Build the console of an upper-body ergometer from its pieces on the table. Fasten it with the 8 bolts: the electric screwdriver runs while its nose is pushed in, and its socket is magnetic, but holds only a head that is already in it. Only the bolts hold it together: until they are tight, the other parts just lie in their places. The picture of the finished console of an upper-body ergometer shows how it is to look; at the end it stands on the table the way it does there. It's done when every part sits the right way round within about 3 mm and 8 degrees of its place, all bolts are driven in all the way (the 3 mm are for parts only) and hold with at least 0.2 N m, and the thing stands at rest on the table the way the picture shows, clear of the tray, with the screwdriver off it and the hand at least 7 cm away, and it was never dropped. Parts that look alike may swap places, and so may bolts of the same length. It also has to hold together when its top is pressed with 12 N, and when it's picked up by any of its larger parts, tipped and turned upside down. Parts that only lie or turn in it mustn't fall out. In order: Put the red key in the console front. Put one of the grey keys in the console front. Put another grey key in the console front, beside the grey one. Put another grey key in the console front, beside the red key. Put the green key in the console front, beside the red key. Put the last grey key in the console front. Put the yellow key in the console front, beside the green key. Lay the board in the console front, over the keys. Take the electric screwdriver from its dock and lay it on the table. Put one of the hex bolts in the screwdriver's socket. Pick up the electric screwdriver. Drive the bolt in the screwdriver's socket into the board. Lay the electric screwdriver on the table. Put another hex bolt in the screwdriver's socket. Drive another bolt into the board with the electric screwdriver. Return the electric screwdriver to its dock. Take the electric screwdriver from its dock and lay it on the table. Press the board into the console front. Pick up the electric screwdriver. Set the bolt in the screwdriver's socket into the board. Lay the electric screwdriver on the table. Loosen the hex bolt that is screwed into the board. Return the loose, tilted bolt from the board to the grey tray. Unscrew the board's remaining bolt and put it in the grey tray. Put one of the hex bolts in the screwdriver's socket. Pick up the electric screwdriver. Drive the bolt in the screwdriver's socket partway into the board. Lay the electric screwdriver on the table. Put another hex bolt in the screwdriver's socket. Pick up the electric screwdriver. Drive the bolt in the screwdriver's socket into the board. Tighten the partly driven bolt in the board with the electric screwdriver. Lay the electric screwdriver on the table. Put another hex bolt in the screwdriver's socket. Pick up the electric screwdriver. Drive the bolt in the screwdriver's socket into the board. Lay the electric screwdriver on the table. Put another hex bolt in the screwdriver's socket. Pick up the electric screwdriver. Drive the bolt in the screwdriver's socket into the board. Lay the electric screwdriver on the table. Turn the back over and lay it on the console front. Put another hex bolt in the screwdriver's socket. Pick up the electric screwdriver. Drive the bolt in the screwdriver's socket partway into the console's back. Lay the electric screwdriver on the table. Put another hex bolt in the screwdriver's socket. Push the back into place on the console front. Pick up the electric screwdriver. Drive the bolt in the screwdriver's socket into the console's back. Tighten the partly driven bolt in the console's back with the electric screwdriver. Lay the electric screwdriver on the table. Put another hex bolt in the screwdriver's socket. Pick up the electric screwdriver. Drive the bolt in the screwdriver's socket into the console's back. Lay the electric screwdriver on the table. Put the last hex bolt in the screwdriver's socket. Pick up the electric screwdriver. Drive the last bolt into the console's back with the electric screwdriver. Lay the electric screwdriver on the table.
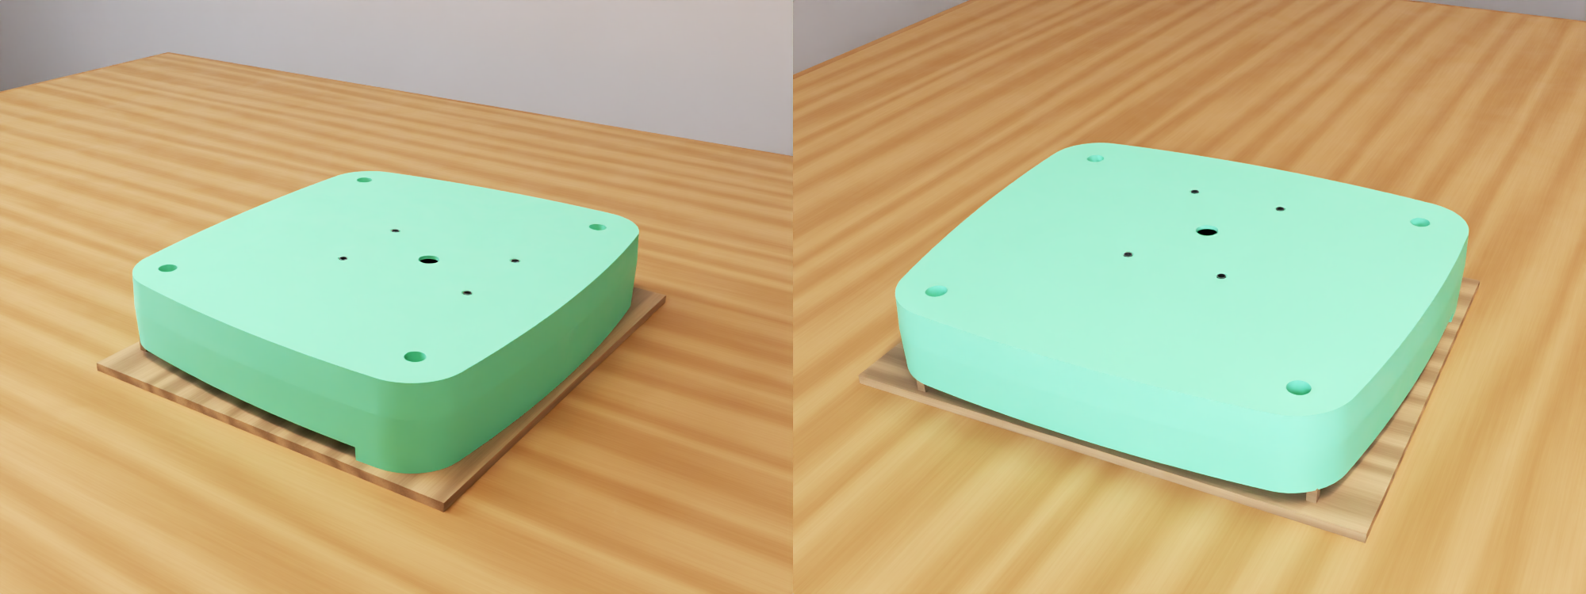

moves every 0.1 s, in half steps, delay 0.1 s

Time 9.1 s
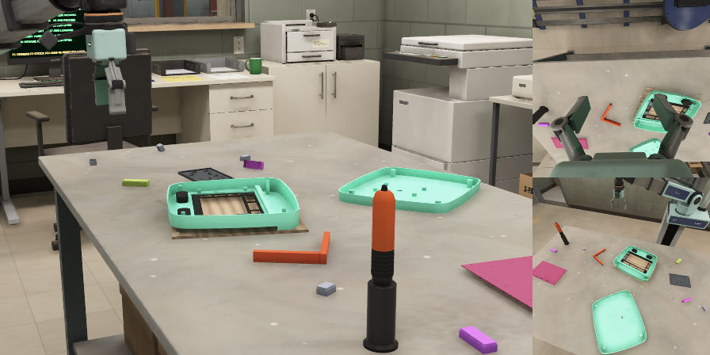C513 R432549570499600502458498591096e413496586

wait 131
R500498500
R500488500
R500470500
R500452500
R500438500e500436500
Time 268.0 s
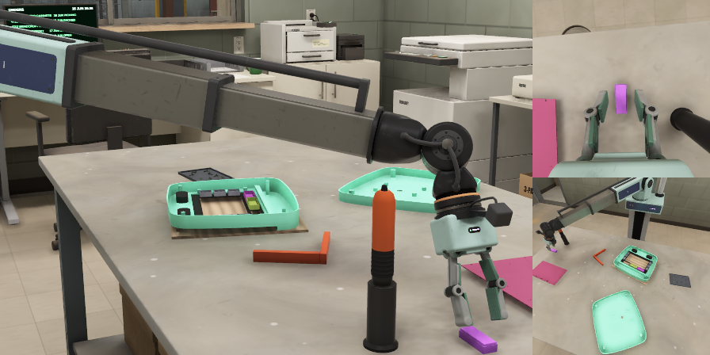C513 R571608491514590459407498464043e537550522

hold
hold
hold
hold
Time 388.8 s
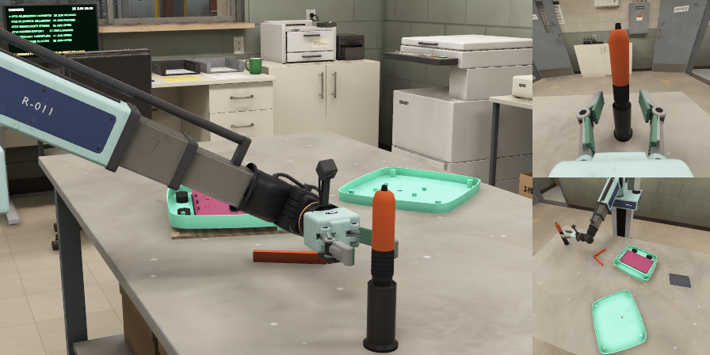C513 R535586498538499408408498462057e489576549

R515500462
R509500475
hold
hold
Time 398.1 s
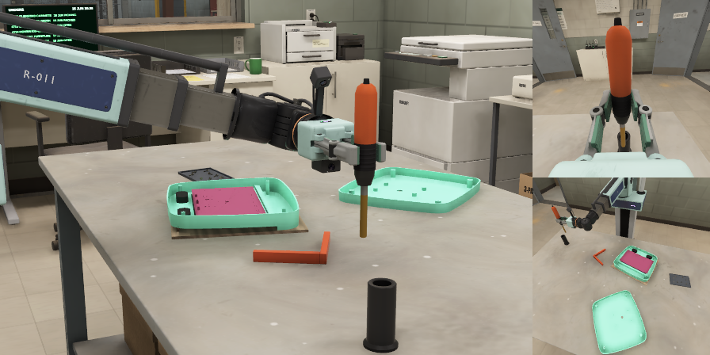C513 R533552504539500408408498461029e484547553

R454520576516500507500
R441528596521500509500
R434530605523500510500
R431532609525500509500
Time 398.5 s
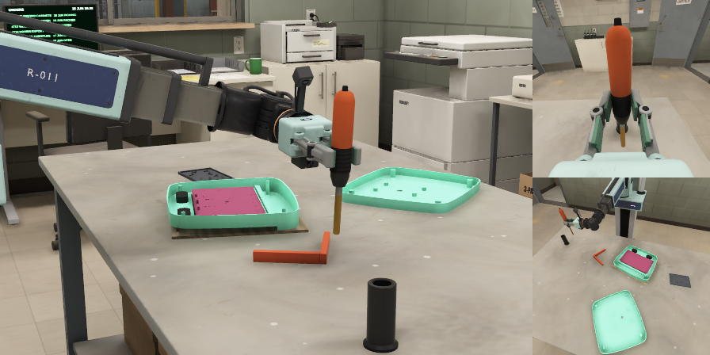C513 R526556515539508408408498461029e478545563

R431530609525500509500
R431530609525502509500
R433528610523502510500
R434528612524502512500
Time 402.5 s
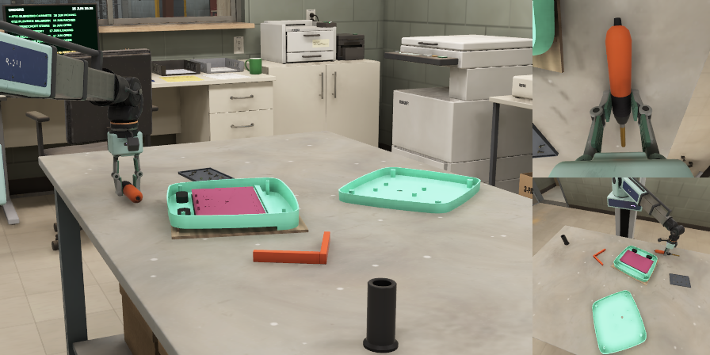C513 R417614692499600497409498458029e408549671

hold
hold
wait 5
R500502500500500500516
hold
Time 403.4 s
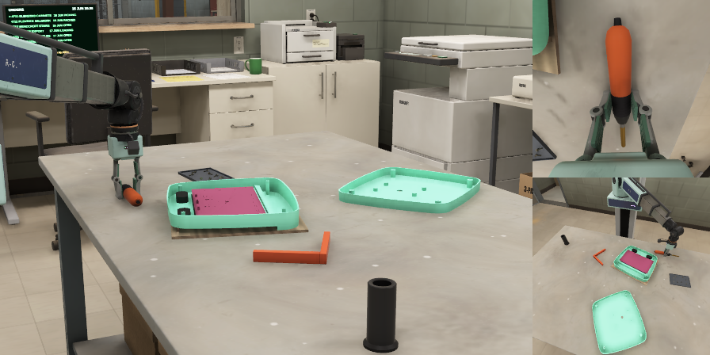C513 R417616692499600497409498458029e408551671

hold
hold
R500496500
R501482502
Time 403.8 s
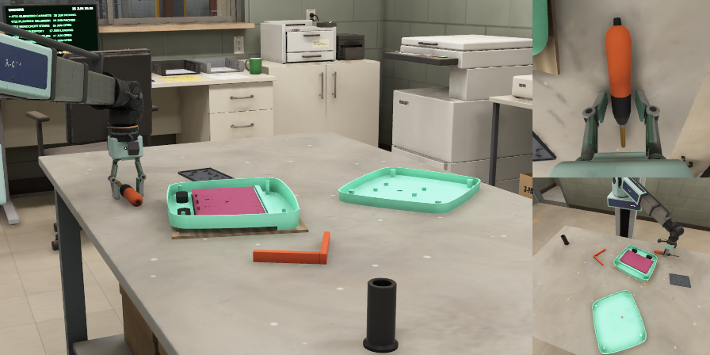C513 R417616692499600497409498458045e408551671

R501466504
R506448510
R518442523500500500492
R537454550
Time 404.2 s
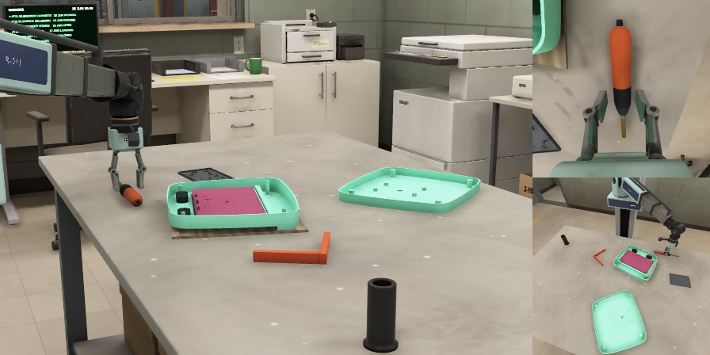C513 R417610693499600497409498458045e409547671

R554472573500500500487
R565484590
R571486595502500499494
R573488594
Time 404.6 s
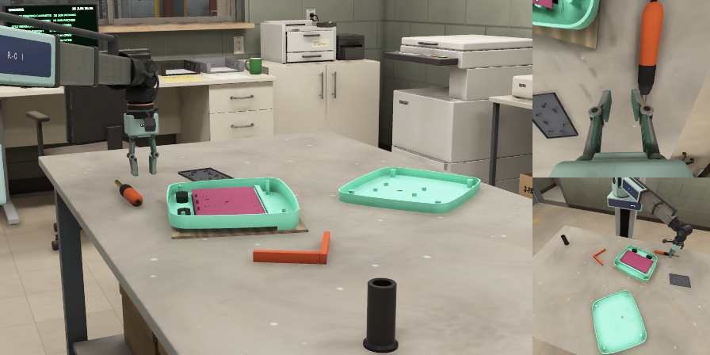C513 R426604705499600497409498458028e416542682

R575490593502502499494
R576490595
R576492595500500500495
R574492596500500500500
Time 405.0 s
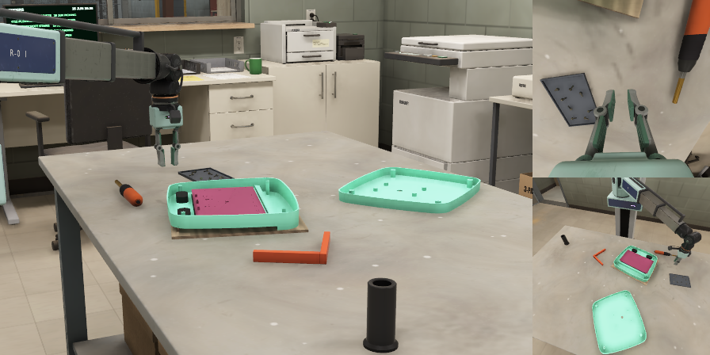C513 R439602722499600498409498459016e428540698

R570494597500500500495
R568494592
R564492580502500499500
R550494562
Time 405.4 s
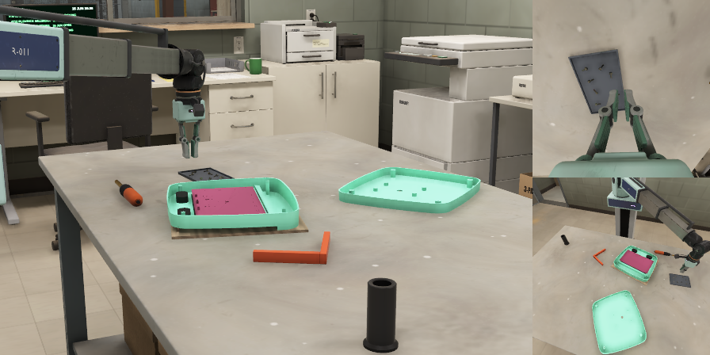C513 R451601738499600497409498458010e439539716

R535496544
R518498525
R509498512500500500503
R503498503500500500503
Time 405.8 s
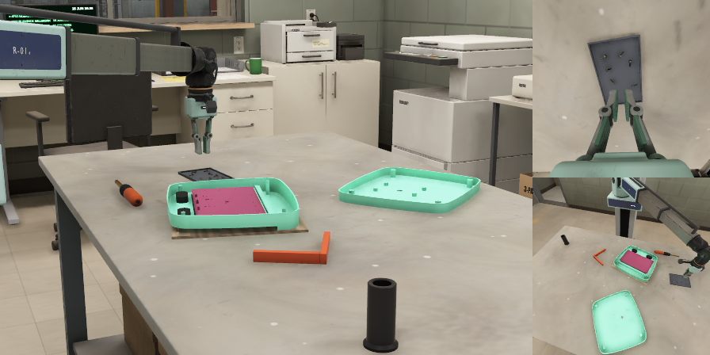C513 R457601746499600498409498458010e446539724

R500500500500500500503
hold
R500500500500500500496
R500500500
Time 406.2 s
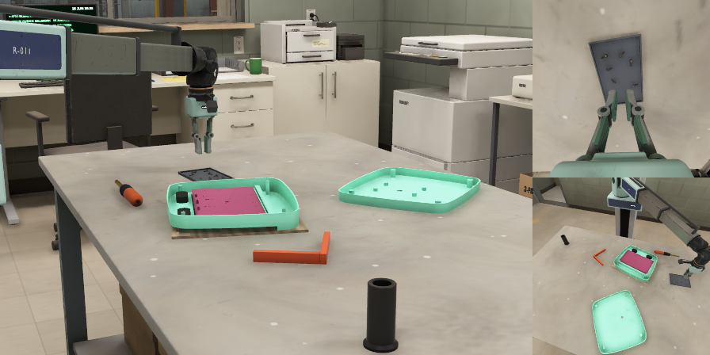C513 R457601746499600498409498458008e446539725

hold
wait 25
R500508494
R496518484
R493534471502502499500
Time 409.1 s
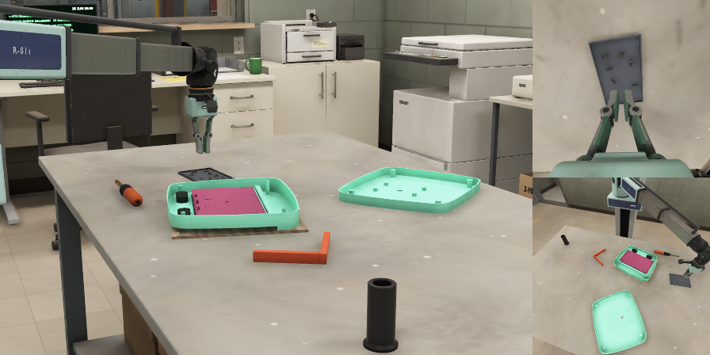C513 R457601746499600498409498458007e446539725

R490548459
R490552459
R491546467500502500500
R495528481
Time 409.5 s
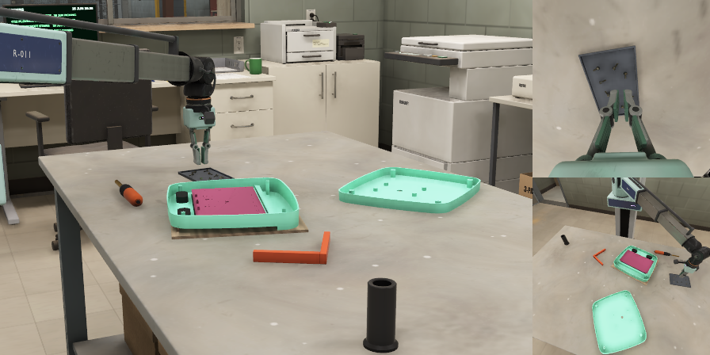C513 R456608740499600499409499459007e445545718

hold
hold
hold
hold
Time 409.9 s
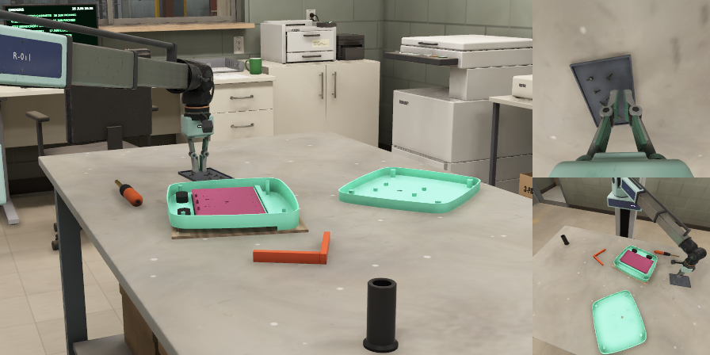C513 R455611737499600499408499460007e444548716

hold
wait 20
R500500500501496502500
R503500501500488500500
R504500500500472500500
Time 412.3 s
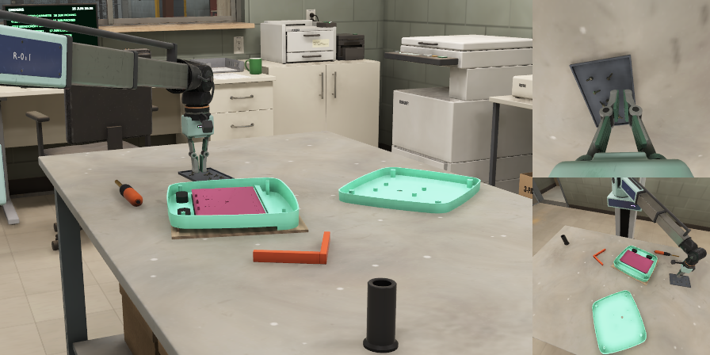C513 R455611737499600499409499459007e444548716

R506500504500458500500
R508502503498446501500
R508502505498438501500
R510500505498434501500
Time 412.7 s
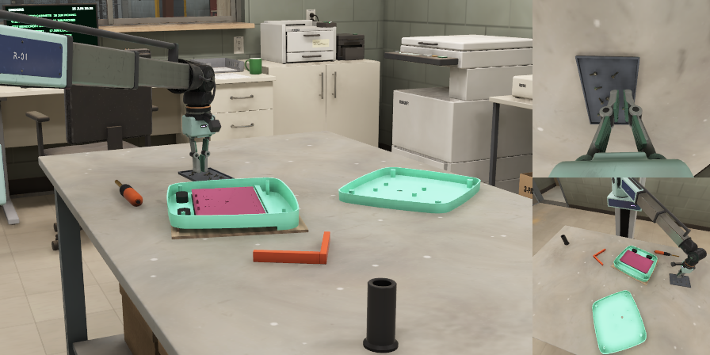C513 R456612738499600499419499441007e445548716

R512500504500432500500
R511500502500434500500
R511500502500434500500
R510500503498434501500
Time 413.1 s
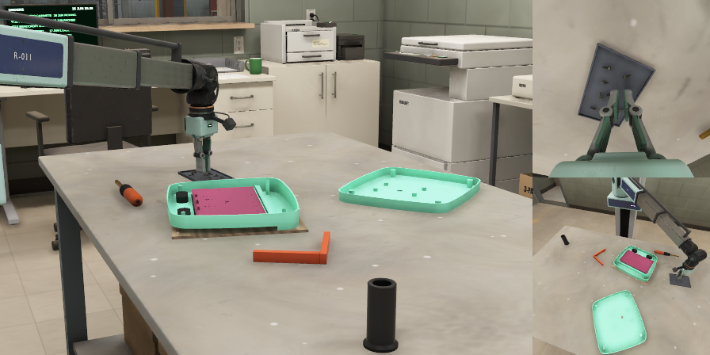C513 R458612739500600499449499414007e447549717

R510500503498432501500
R510502503498432501500
R510502505500432500500
R510500505500434500500
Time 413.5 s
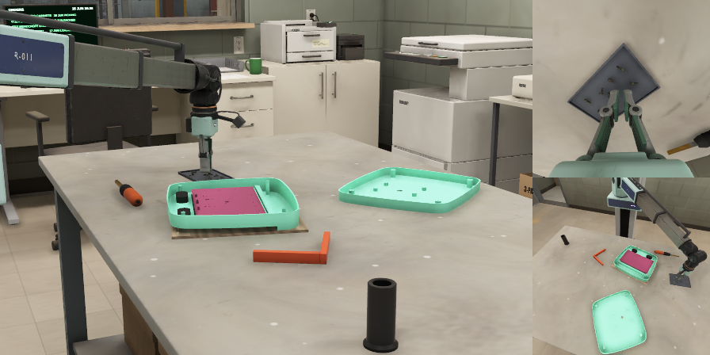C513 R459612740500600498487498401007e449549718

R511500502500434500500
R511500502498434501500
R510500503498432501500
R510500503498434501500
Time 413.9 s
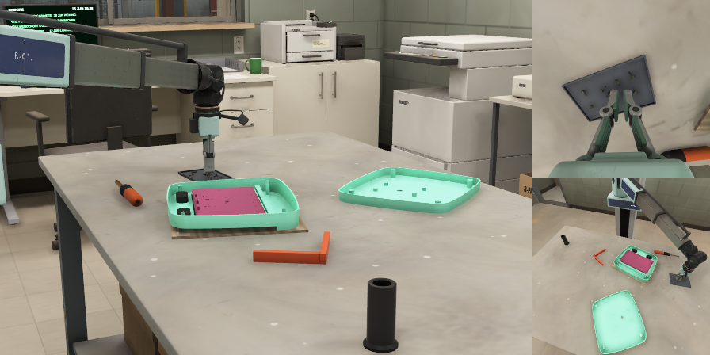C513 R461612741501600499527499404007e450549718

R509500501500436500500
R509500501500446500500
R505500502500458500500
R503500503500474500500
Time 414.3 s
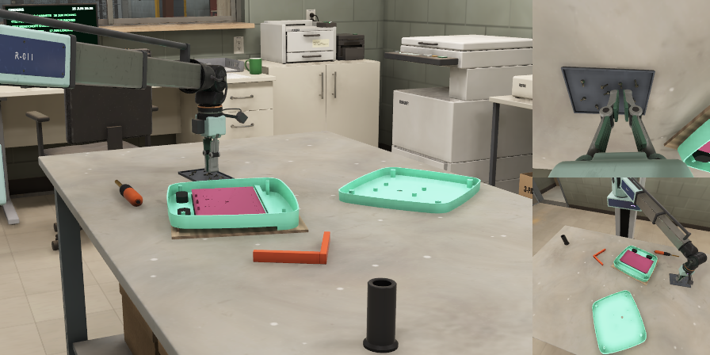C513 R462612741501600499561498420007e452549719

hold
hold
hold
hold
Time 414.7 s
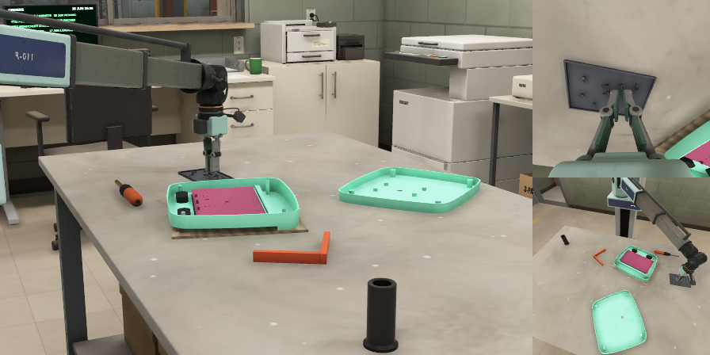C513 R462612742501600499569499428007e452549719

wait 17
R500502500
R499510498500502500500
R499518496500504500500
R499522496
R499520498
R500514500
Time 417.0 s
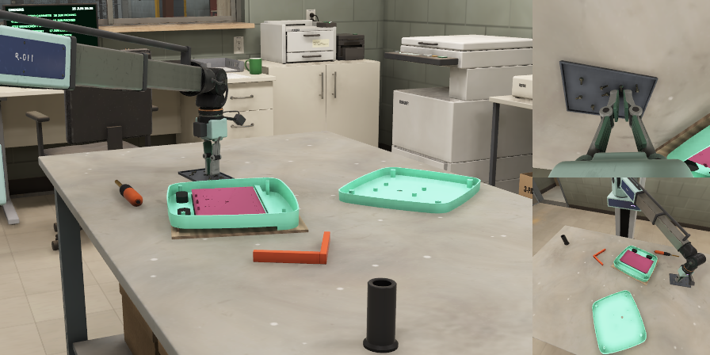C513 R462614741501600499568499427007e452551719

hold
hold
R500500500500500500495
hold
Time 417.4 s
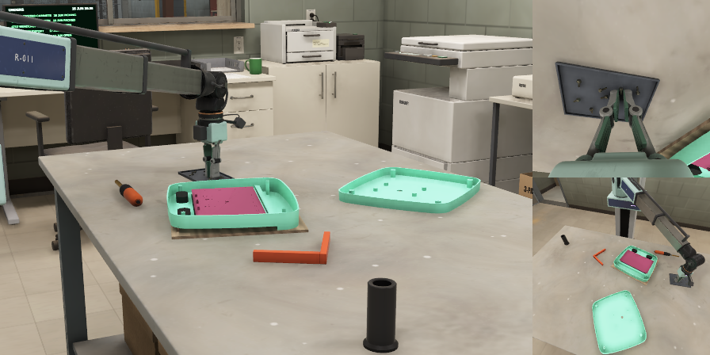C513 R462616741501600499568499427007e452552719

hold
hold
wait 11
R500496500
R500482500
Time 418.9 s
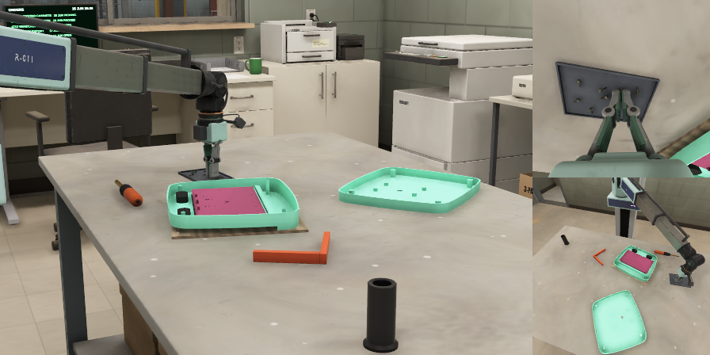C513 R462616741501600499568499427002e452552719

R496468500501504502500
R485462500500514506500
R469468497502526510500
R452482493502542516500
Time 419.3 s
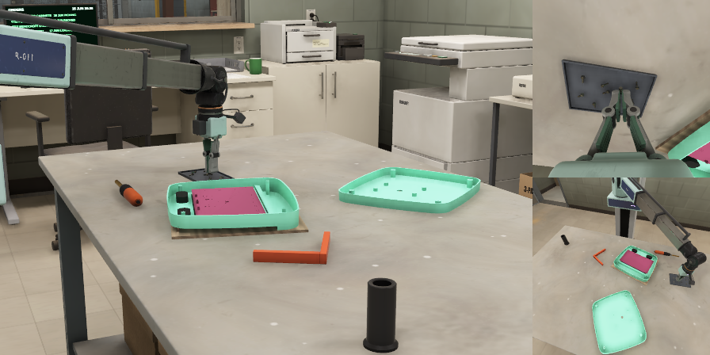C513 R461611741500600500566499425002e452548719

R440492489502554521500
R432498486499560524500
R430498486497562525500
R428498487495562526500
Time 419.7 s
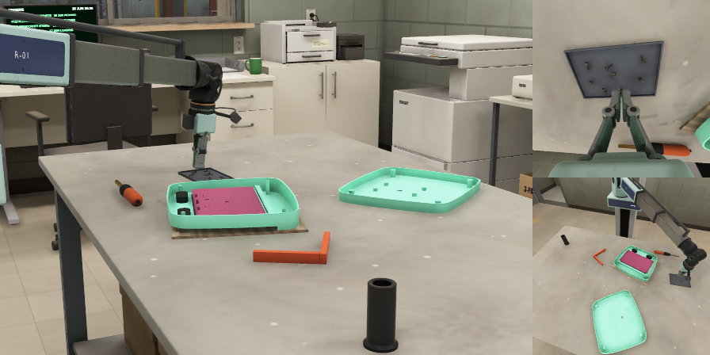C513 R452609740489599501542506409002e449547716

R428496487494562528500
R428498487492562529500
R430498486488562528500
R428500487486560529500
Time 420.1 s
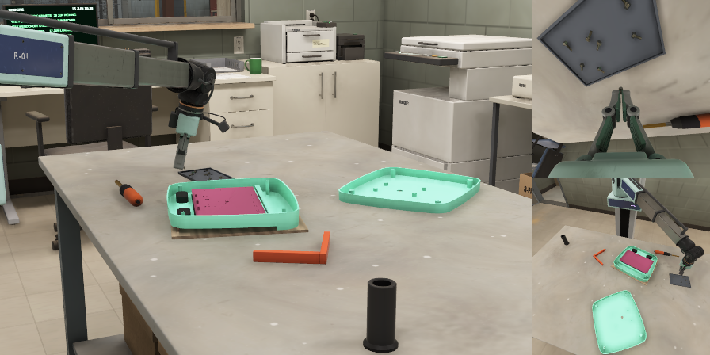C513 R440608737475597504504505400002e445547711

R428500487483558528500
R428502487481558529500
R428500487479558530500
R428498487477558530500
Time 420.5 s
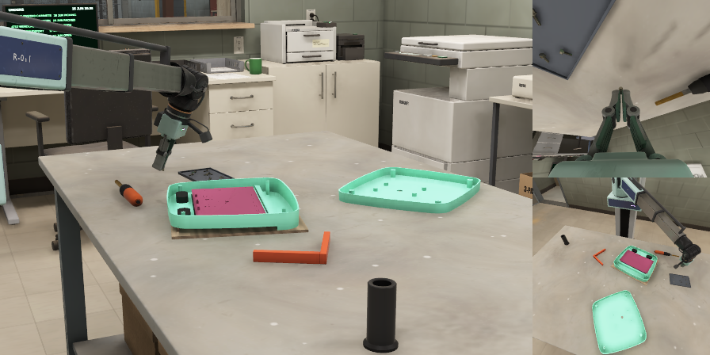C513 R427609734460592506469493405002e440550708

R428496487477556530500
R430496486476554531500
R431498488472552532500
R433498488469550531500
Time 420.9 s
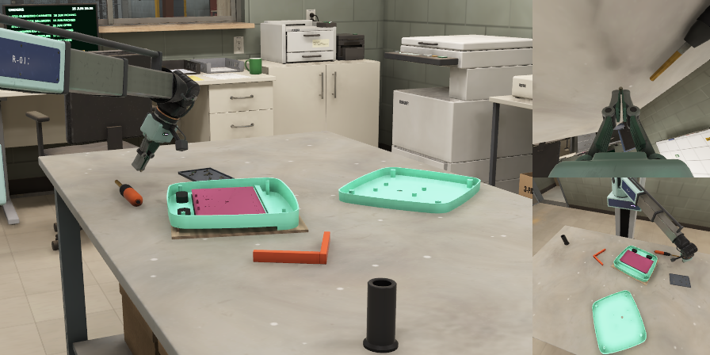C513 R415608732447584510443473423002e436553703

R437500488470546529500
R450508487477536524500
R468520489483524517500
R485530489491514510500
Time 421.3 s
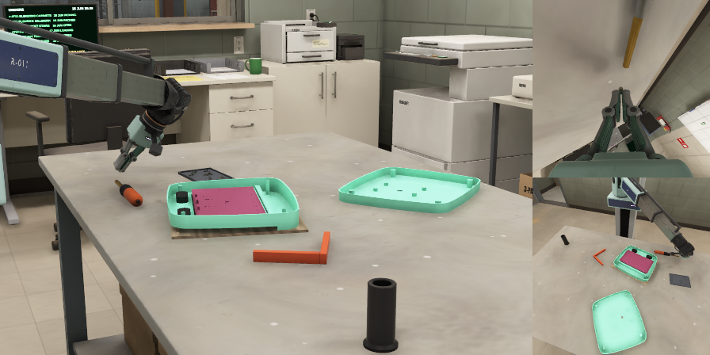C513 R405608729437577511432452445002e431557700

R496530489
R501520491
hold
hold
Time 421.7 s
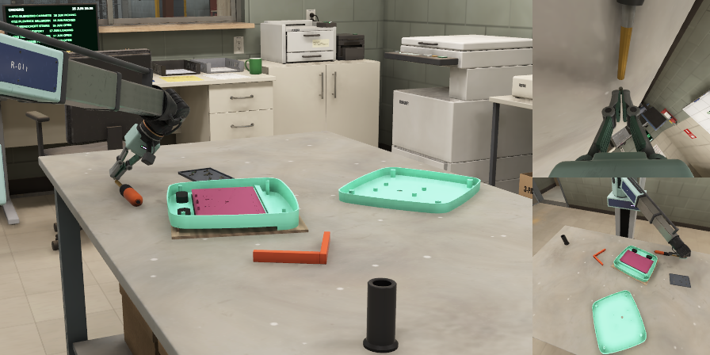C513 R401612727433574513431445454002e431562698

hold
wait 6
R501500497
R503500492
R506502487
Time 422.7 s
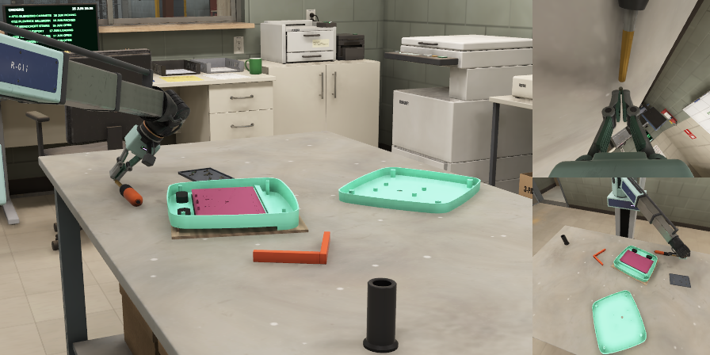C513 R402613727434574513430445453002e431562697

R508502482500498500500
R508502482
R506502487
R505500492
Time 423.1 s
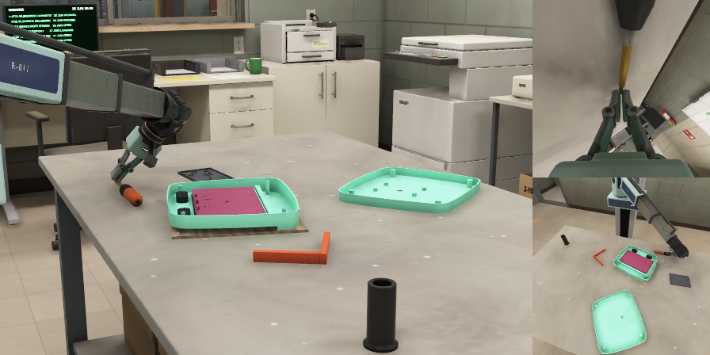C513 R403613724433574512431445453002e432562695

R504500494
R504500494499500498500
R502498493500502496500
R500496494502502489500
